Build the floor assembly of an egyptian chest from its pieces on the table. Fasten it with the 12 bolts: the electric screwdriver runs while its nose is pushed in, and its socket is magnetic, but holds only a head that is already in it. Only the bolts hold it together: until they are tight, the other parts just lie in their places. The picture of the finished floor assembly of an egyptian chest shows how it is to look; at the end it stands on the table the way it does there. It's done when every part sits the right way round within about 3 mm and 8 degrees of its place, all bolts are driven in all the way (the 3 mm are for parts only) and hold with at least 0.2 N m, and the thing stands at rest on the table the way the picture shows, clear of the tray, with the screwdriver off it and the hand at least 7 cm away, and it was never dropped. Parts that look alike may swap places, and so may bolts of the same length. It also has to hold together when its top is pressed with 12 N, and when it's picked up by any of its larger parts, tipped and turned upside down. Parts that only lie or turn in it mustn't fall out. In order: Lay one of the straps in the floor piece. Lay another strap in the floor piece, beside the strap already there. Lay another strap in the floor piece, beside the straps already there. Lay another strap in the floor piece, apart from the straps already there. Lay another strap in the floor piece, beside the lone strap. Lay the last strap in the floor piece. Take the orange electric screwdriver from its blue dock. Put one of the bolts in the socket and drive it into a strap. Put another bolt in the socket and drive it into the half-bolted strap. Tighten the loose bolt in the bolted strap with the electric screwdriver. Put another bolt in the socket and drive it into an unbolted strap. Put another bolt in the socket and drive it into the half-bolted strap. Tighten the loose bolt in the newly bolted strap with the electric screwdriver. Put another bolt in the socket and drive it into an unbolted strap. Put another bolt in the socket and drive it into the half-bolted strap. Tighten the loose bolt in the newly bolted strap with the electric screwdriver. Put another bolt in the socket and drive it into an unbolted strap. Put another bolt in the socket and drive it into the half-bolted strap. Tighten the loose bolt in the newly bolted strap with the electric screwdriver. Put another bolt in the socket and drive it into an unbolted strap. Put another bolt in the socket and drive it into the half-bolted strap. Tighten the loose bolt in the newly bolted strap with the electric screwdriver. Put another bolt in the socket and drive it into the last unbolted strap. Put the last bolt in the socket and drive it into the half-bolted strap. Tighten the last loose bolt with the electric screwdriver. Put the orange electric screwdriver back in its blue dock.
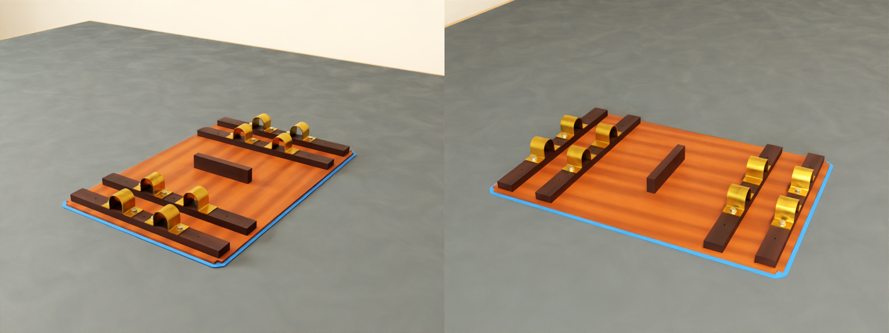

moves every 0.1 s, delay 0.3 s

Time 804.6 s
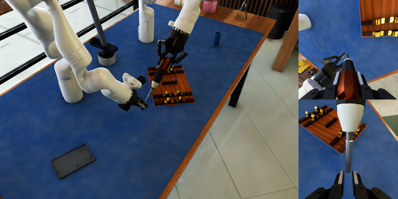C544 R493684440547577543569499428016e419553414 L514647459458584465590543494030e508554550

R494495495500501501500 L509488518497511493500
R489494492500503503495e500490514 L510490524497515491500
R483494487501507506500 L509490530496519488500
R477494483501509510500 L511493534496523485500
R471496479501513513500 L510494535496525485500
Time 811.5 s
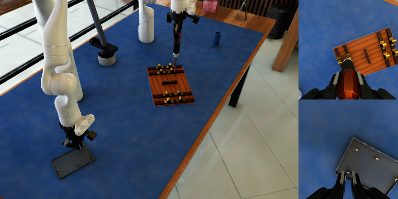C544 R430698396500600500455500411011e430547428 L534655524504600498477499403030e502535587

hold
hold
hold
hold
hold
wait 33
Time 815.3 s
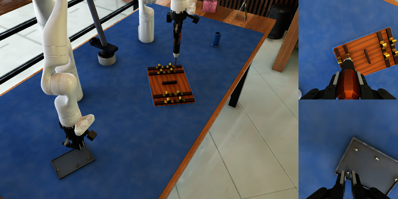C544 R430698396500600500455500411011e430547428 L534655524504600498477499403030e502535587

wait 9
R500501500 L500500500
R500503500 L500501500
R499506501 L500503501
R499509501 L499504502
R499509500 L499505501
R500509499 L500505500
R500507499 L500504500
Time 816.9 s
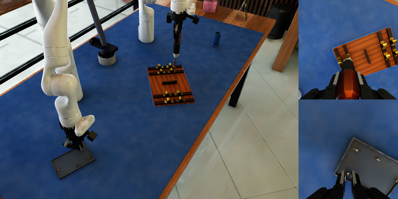C544 R430700396500600500455500411011e430547427 L534656524504600498477499403030e502535586

R500505500 L500504501
L500502500
L500501500
hold
R500501500500500501496
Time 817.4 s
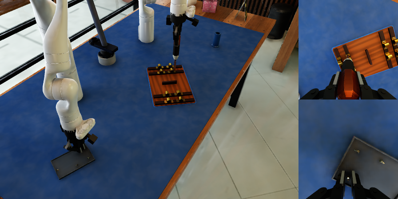C544 R430704396500600500455500411011e430550423 L534659524503600498477499403030e502535585

L500499500
hold
hold
hold
hold
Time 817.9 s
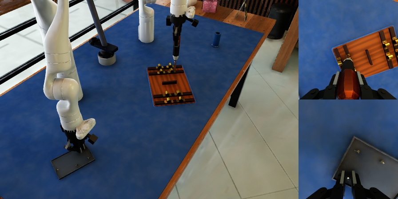C544 R430704396499600500455500411011e431550423 L534659524504600498477499403030e503536585

hold
R499500499
R499498499
R500496498
R503494497
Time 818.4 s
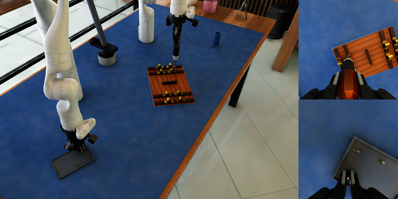C544 R430704396499600500455500411006e431550423 L534659525504600498477499403030e503536585

R504495497
R504496496
R505499496
R505502495
R503506497
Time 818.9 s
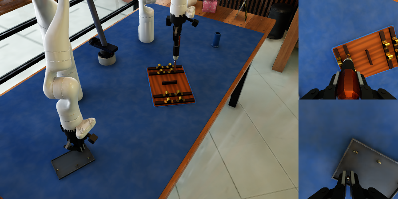C544 R431702395499600500455500411006e432549425 L534659524504600498477499403030e503536585

R502506498
R501505500
hold
hold
R500501500500500499504
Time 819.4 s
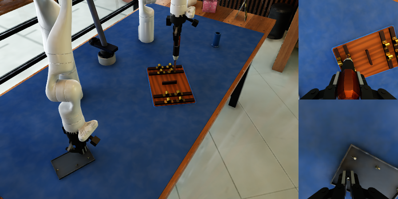C544 R433703393499600500455500411006e434550423 L534659524504600498477499403030e503535585

hold
hold
hold
hold
hold
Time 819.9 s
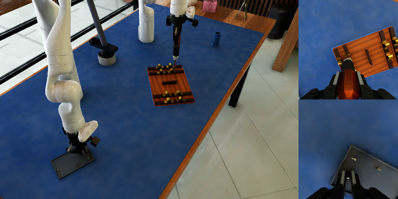C544 R433704393500600500455500411011e433551422 L534659524504600498477499403030e503535585

hold
R500499500
R500498500
R499496500
R498494501500500500503
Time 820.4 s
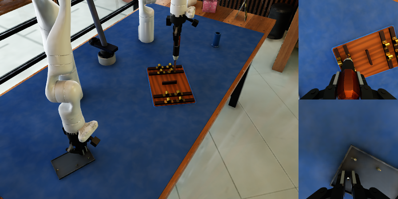C544 R433704393500600500455500411010e433551422 L534659524504600498477499403030e503535585

R497493502500500500503
R495494503500500500503
R494495503500500500495
R493497503
R495498502
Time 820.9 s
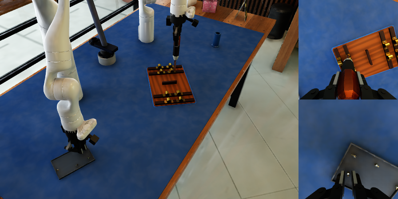C544 R432701394500600500455500411014e432549424 L534659524504600498477499403030e503536585

R496500501
hold
R499500501
hold
hold
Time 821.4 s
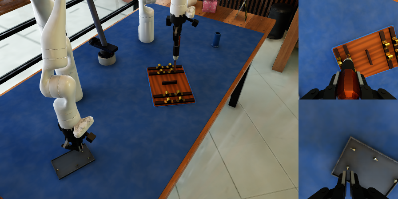C544 R429700395500600500455500411006e429548426 L534659524504600498477499403030e503536585

hold
hold
hold
hold
hold
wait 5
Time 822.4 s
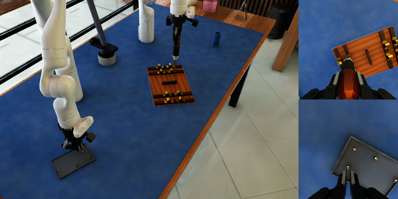C544 R429700395500600500455500411006e429547426 L534659524504600498477499403030e503535585

hold
hold
hold
hold
hold
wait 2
